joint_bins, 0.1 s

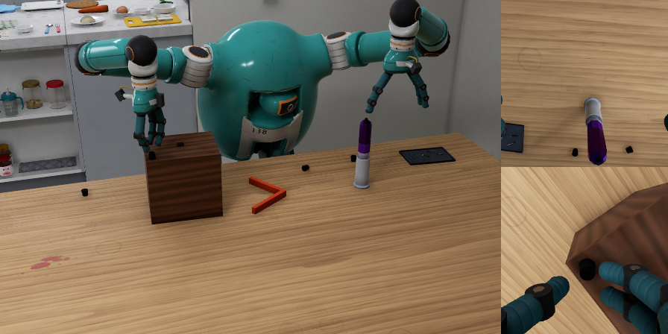R joints 105 102 -55 100 -73 105 63, 458 -419 988, 0 1 -100, -82 57 1, 24, tips 0 -21 145, 12 20 147, -12 20 147. L joints 125 64 -59 84 -77 115 -37, 541 205 1049, 0 1 -100, 0 -100 -1, 126, tips 0 75 145, 12 -74 147, -12 -74 147. Torso joints 356. Base. Camera 1937 -558 1650, -86 23 -45, 26 96 -1

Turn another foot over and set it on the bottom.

128 128 128 128 128 128 128 49 128 128 128 128 128 128 128 128 128 128 128 128 128 128 128 128 255 128 128 128 128 128 128 128 128 128 128 128 128 128
